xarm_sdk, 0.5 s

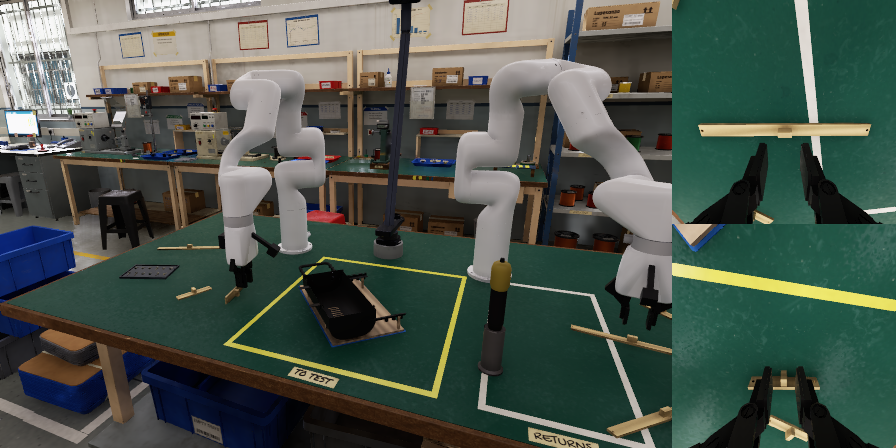R 439 -283 63, 0 0 -100, 99 15 0, 24. L 319 637 68, 0 0 -100, -19 -98 0, 34. Camera 1280 342 530, -88 -37 -30, -38 92 -2
right.set_servo_cartesian([438.6, -282.7, 63.4, -179.9, 0.0, 98.6])
right.set_gripper_position(232)
left.set_servo_cartesian([319.3, 637.4, 67.8, 179.9, -0.3, -10.8])
left.set_gripper_position(328)

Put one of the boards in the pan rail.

right.set_servo_cartesian([440.5, -298.2, 36.3, -179.8, 0.0, 98.5])
left.set_servo_cartesian([318.1, 636.2, 45.9, 180.2, 0.0, -10.4])
